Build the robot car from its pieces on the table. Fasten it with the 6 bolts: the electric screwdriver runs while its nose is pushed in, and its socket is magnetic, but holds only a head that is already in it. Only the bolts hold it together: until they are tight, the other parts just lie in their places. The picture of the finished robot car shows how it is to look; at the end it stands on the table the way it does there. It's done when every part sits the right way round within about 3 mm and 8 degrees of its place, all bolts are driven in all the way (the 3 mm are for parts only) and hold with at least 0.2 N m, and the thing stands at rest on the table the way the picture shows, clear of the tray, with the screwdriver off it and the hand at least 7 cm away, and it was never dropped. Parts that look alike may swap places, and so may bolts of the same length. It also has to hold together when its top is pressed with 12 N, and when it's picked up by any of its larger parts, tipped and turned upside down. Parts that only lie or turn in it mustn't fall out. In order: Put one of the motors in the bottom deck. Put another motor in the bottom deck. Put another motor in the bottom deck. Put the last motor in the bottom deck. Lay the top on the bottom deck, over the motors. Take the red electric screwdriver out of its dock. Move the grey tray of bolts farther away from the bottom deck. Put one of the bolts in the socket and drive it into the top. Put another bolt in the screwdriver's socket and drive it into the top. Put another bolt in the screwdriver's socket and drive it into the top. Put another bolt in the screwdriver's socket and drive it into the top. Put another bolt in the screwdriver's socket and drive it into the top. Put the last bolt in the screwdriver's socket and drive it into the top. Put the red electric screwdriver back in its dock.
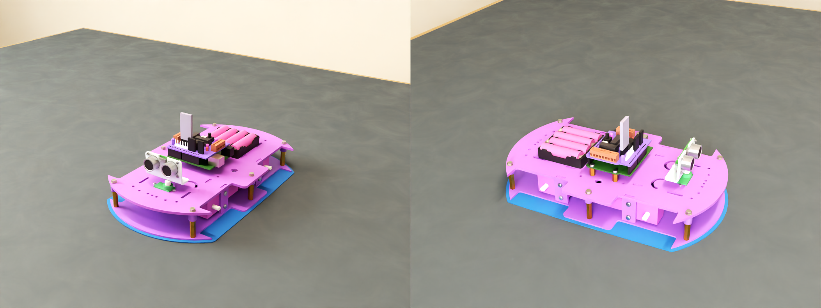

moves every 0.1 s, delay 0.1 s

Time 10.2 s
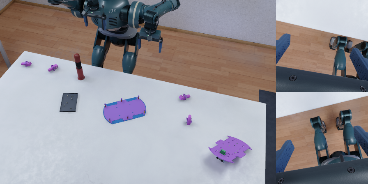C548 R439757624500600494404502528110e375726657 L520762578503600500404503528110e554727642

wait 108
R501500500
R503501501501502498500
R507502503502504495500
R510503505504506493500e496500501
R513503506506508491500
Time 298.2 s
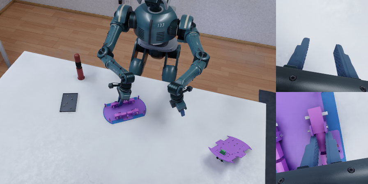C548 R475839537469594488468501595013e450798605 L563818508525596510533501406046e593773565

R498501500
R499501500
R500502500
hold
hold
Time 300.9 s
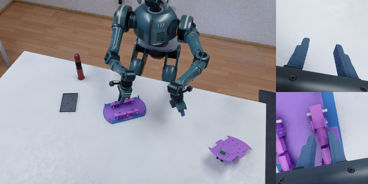C548 R477833538468594488468501595023e460806605 L563818508525596510533501406046e593773565

R502475502e487471494
R501480501e492478495
R501487500
R500493499
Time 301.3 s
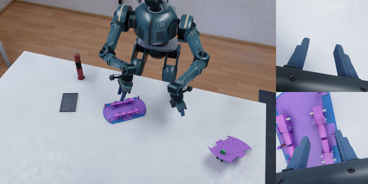C548 R478823538468594488468501595045e454794603 L563818508525596510533501406046e593773565

hold
hold
hold
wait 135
B501503500
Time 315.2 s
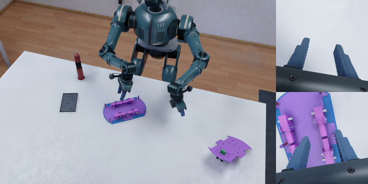C548 R478821538468594488468501595045e454793603 L563818508525596510533501406046e593773565

B502508500
B503514500
B505519500
B506523500
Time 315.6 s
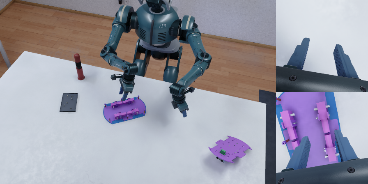C548 R481821536469594488468501595045e456793601 L566818506525596510533501406046e596773563

B507528500
B508531500
B509534500
R500500500 B510536500
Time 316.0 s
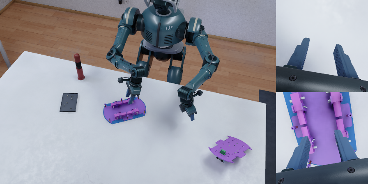C548 R492821529468594488468501595045e466793595 L577818499525596510533501406046e606773557

B510538500
B510538500
B509536500
B509534500
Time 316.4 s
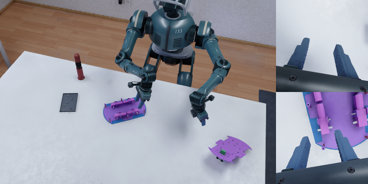C548 R506821521468594488468501595045e480793586 L591818491525596510533501406046e620773549

B508532500
B508529500
B507525500
B505521500
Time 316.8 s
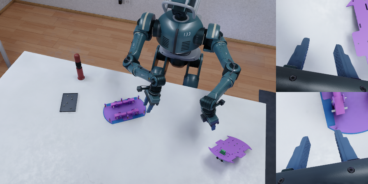C548 R517821514468594488468501595045e492793579 L603818483525596510533501406046e632773541

B504516500
B502510500
hold
hold
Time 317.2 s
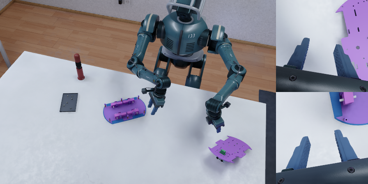C548 R523821511468594488468501595045e498793575 L608818480525596510533501406046e638773538

hold
hold
hold
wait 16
L500498496498504499492
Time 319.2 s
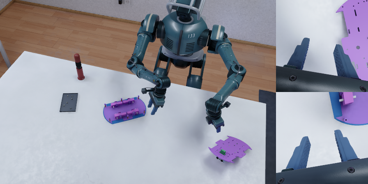C548 R523821511468594488468501595045e498793575 L608818481525596510533501406046e638773538

L501493490496511499500
L501488483493519498500
L500485477490525497500
L499482474488529496500
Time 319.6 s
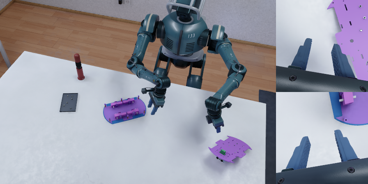C548 R523821511468594488468501595045e498793575 L608815477527596500519495402038e639772538

L500480473488530496500
L500480473488530496500
L500481473488530496500
L499481473488531496500
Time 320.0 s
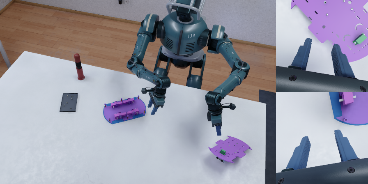C548 R523821511468594488468501595045e498793575 L608807467526592472476479405038e643768539

L498480473488530496500
L497485473489527497500
L498496473491522498500
L500506477494514498500
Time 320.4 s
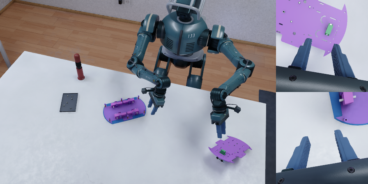C548 R523821511469594488468501595045e498793575 L607800456514584448438467429038e649766540

L501510485497506499500
L500508492
hold
hold
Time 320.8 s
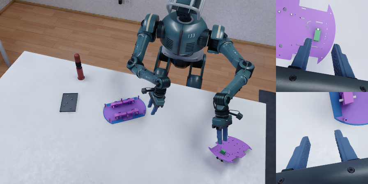C548 R523821511468594488468501595045e498793575 L607803449508581442429465440038e648769540

hold
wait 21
L500500500500500500488
L502506498500500501500
L504515495
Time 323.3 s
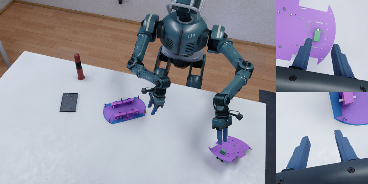C548 R523821511468594488468501595045e498793575 L607803449508581442429464440032e648769540

L505520492501499502500
L504520491
L503518491
L502516491
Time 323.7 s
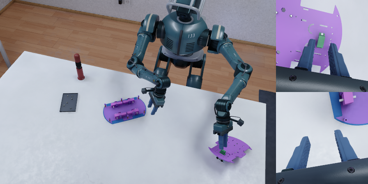C548 R523821511468594488468501595045e498793575 L609811446507582443430463439026e647772539

L502512492
L501509494
L500505497
hold
